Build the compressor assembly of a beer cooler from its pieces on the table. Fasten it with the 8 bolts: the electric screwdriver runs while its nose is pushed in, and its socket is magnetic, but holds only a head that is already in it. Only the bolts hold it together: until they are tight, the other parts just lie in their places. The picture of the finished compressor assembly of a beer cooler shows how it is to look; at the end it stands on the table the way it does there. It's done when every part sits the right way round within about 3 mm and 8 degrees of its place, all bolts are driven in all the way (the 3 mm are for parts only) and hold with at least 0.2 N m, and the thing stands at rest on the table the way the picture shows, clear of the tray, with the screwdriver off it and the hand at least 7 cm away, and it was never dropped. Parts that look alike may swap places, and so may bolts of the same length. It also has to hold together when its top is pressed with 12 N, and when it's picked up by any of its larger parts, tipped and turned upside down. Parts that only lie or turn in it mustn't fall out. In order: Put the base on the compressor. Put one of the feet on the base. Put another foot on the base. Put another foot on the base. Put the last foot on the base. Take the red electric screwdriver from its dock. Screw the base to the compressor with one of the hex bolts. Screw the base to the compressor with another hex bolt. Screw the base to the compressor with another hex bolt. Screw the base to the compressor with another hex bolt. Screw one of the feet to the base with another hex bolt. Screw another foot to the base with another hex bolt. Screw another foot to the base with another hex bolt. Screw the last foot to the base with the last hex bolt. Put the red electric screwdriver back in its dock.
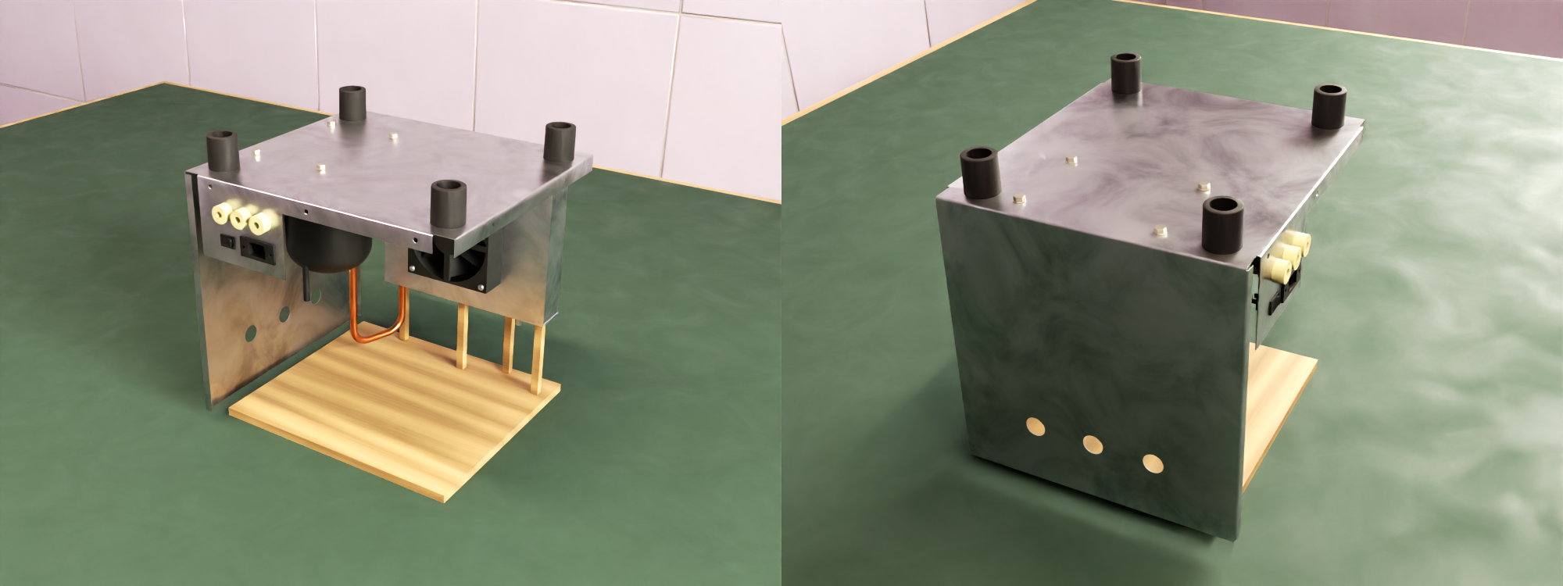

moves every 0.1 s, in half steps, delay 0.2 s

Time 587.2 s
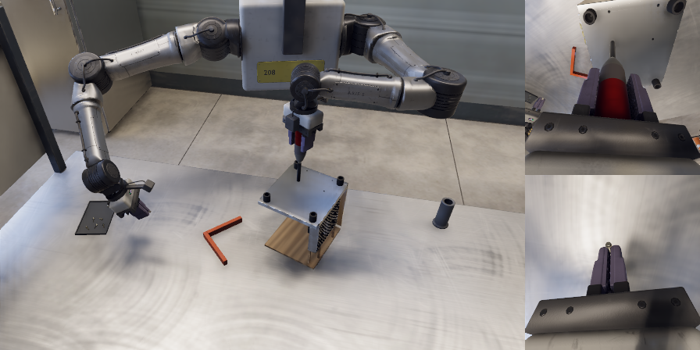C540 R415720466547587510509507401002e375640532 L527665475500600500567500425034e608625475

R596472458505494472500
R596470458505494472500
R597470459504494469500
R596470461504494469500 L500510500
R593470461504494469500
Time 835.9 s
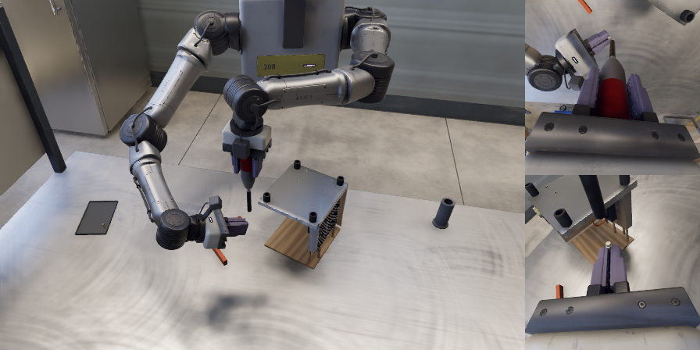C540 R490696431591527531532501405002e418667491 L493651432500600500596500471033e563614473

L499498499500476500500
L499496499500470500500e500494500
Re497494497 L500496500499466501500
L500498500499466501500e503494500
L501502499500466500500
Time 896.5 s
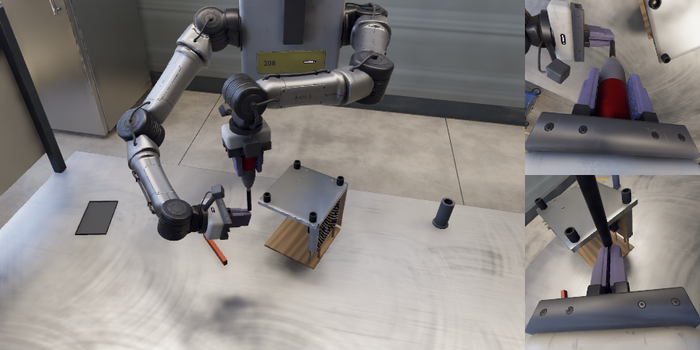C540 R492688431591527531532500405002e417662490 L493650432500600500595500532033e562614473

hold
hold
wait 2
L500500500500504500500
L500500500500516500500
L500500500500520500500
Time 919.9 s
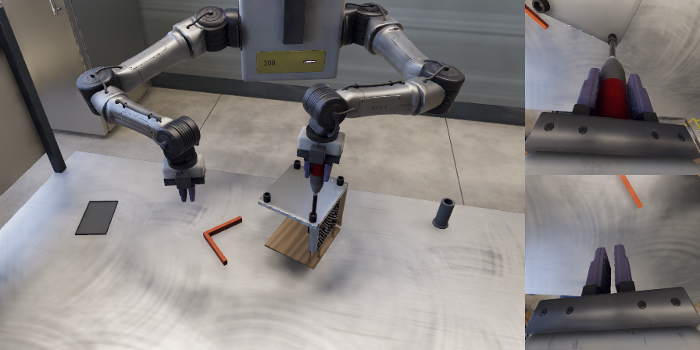C540 R455680442500600502600500506010e394636498 L534659437500600500595500470033e605622475

hold
hold
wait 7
L499500499
hold
L499502501
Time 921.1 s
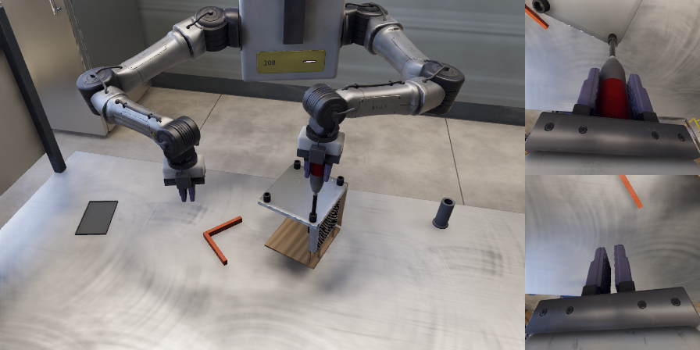C540 R455680442500600502600500506010e394636498 L534659437500600500595500470033e605622475

L500502500
L500504500
hold
L500502500
L500502500
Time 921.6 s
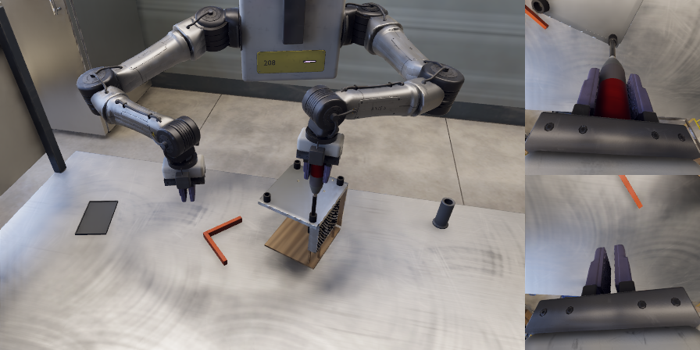C540 R455680442500600502600500506010e394636498 L534660437500600500595500470033e605622475

L500504500
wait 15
L500500500
L501494501
hold
L501494499
L500500497
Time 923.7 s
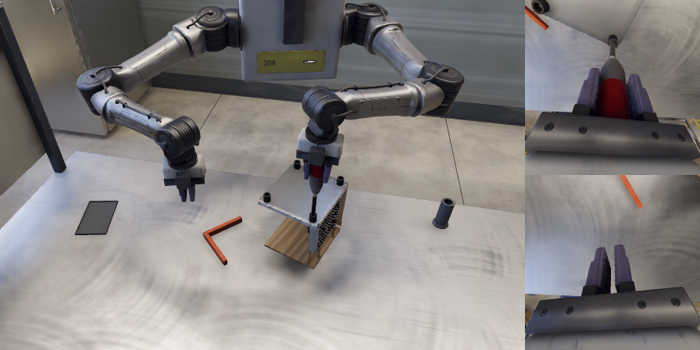C540 R455680442500600502600500506010e394636498 L534659437500600500595500470033e605623475

L499502499
L500504500
Le503494500
Re497496500 L500502500
L500500500
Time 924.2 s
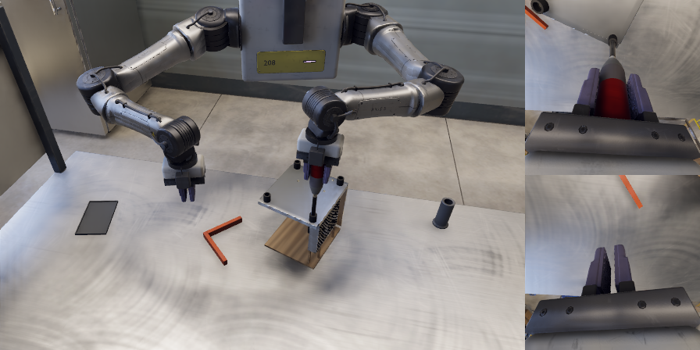C540 R455680442500600502600500506010e394636498 L534660437500600500595500470033e605623475

hold
L500502500
hold
hold
hold
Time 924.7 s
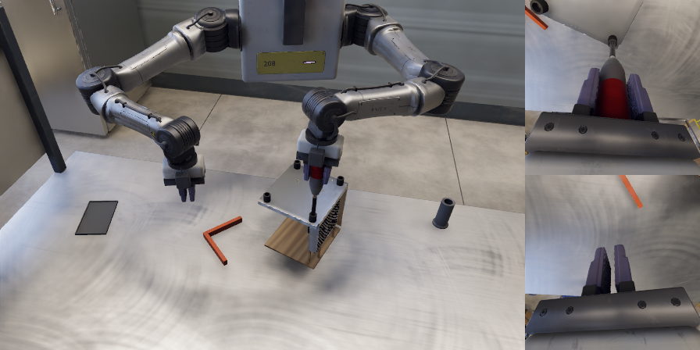C540 R455680442500600502600500506010e394635497 L534661437500600500595500470033e605622475

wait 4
L499500499
L499504499
L500504500
L501504501
L501504501
L503504503
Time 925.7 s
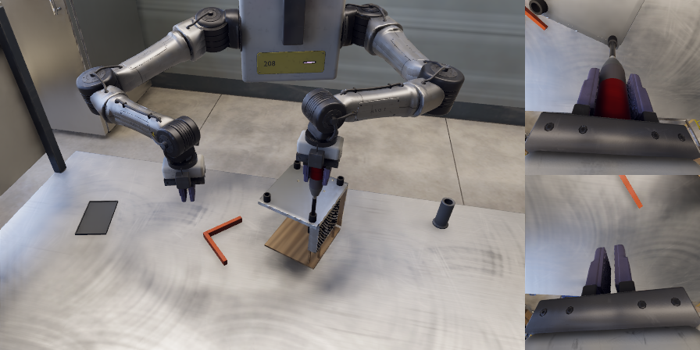C540 R455680442500600502600500506010e394635497 L533661437500600500595500470033e605622475

L500506503
L497506503
L496506499
L497506497
L498504496
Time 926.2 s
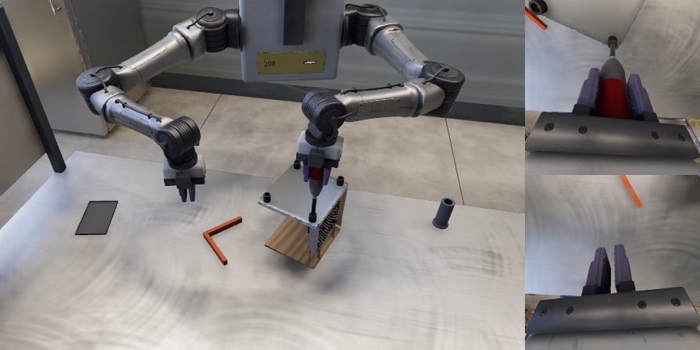C540 R455680442500600501600500506010e394635497 L533662437500600499595500470033e606623475

L501504496
L504504498
L507504501500500500500
L506504505
L503504508
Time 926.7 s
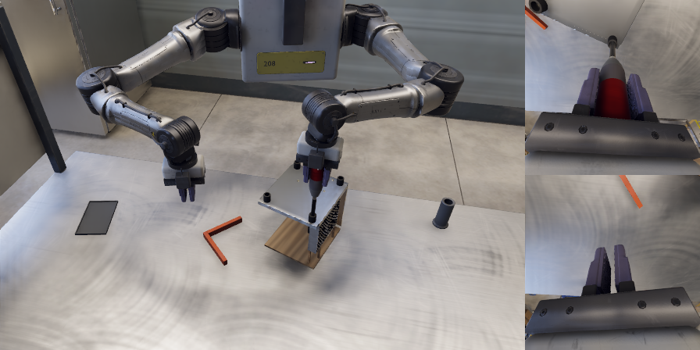C540 R455680442500600501600500506010e394635497 L533662436499600500595501470033e605623475

L499504507
L494504503
L493504499
L493504496
L497504494
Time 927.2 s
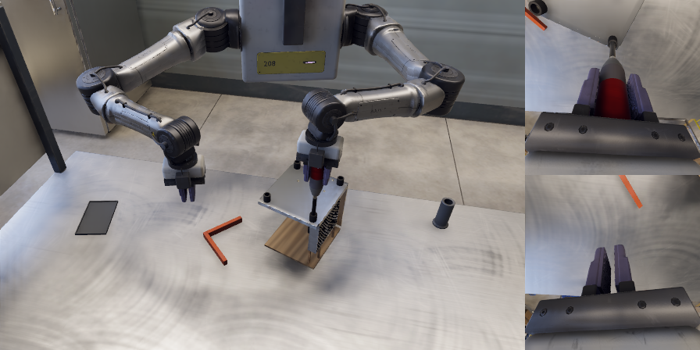C540 R455680442500600501600500506010e394635497 L533662437500600500595500470033e606623475

L503504494
L506504497
L504502501
L502502504
hold
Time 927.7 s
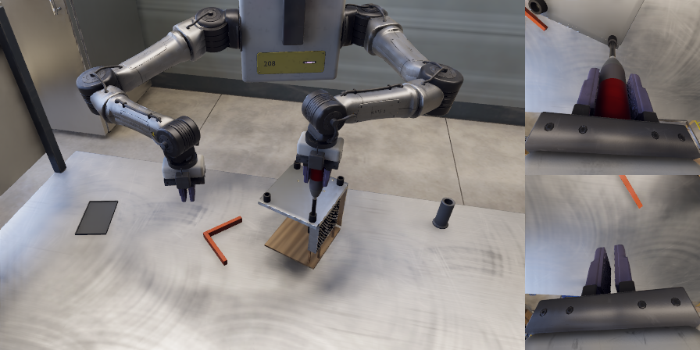C540 R455680442500600501600500506010e394635497 L534662436500600501595501470033e605623474

L499504501
hold
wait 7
L500508500
L500510500
L499510501
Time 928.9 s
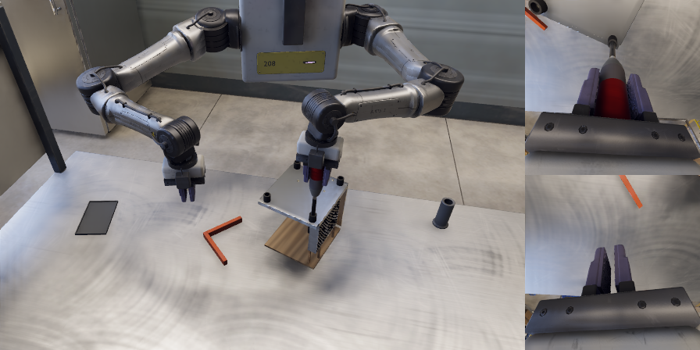C540 R455679442500600501600500506010e394635497 L533662437500600500595500470033e605623475

hold
hold
hold
hold
hold
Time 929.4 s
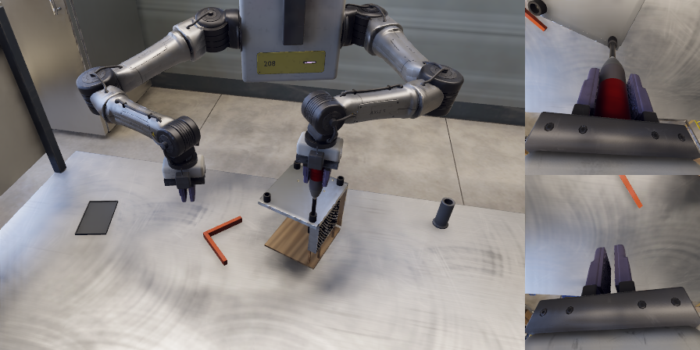C540 R455680442500600501600500506010e394635497 L533662437500600500595500470033e605623475

L500508500e500524503
L500510500
hold
L500510500
hold
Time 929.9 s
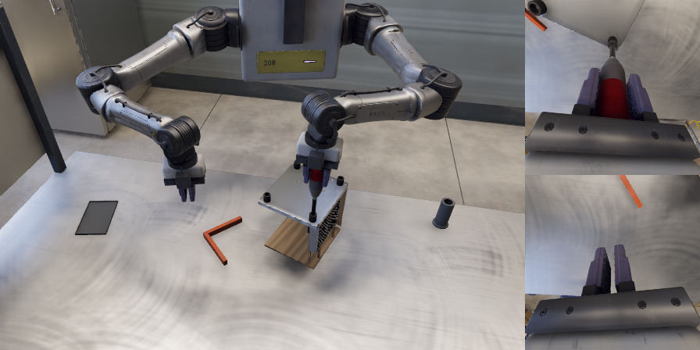C540 R455679442500600501600500506010e394635497 L533663437500600500595500470033e605626475

L500510500
L500510500
L500512500
hold
hold
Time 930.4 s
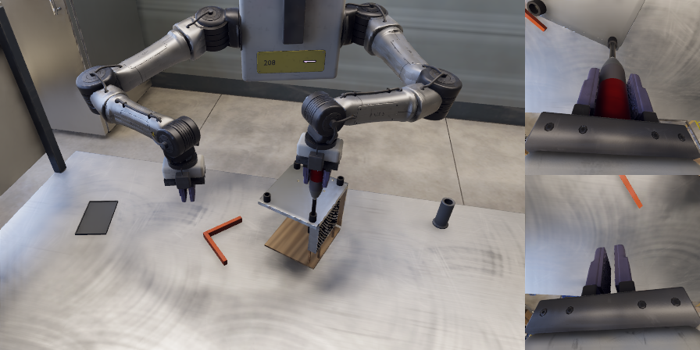C540 R455680442500600501600500506010e394635497 L534663437500600501595500470033e605626475

hold
hold
L500512500
hold
hold
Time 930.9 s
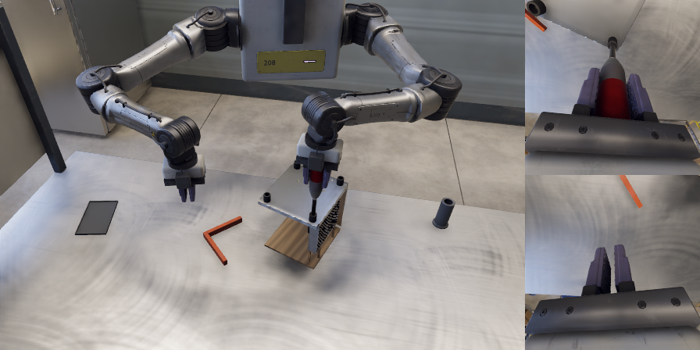C540 R455680442500600501600500506010e394635497 L534663437500600501595500470033e605626475

hold
hold
hold
hold
hold
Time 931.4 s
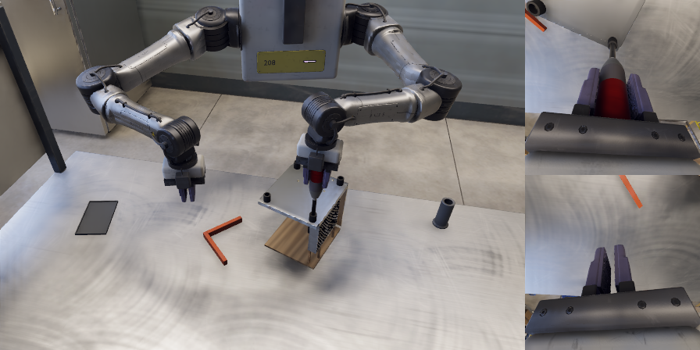C540 R455680442500600501600500506010e394635497 L534663437500600501595500470033e605626475

hold
hold
L500510500
L500512500
hold
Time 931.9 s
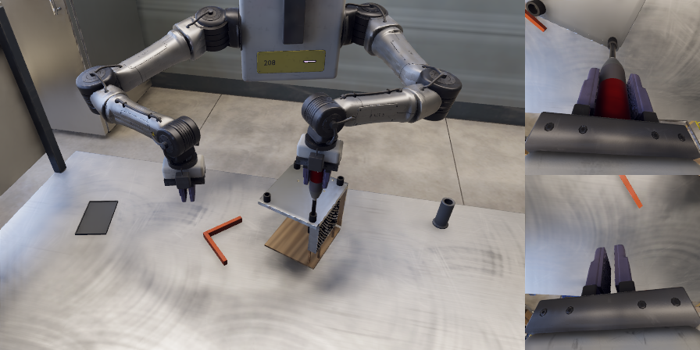C540 R455680442500600501600500506010e394635497 L534664437500600501595500470033e605626475

hold
hold
hold
hold
hold
